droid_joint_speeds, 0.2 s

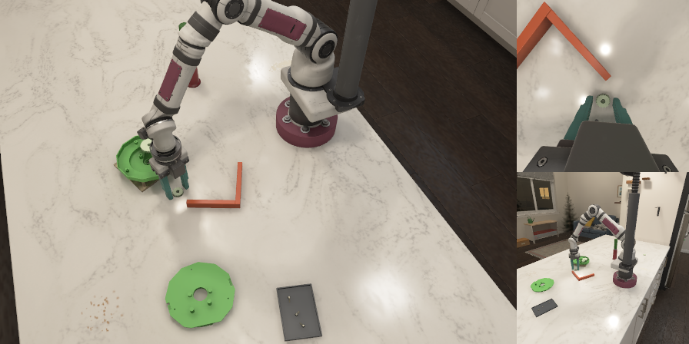R joints -12 46 102 -10 38 -106, 402 82 16, -1 -1 -100, 95 31 -1, 37. Camera 464 763 943, -23 -56 -80, -92 39 -1

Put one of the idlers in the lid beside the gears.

[-0.01, 0.00, 0.02, 0.09, -0.06, -0.03, 0.99]
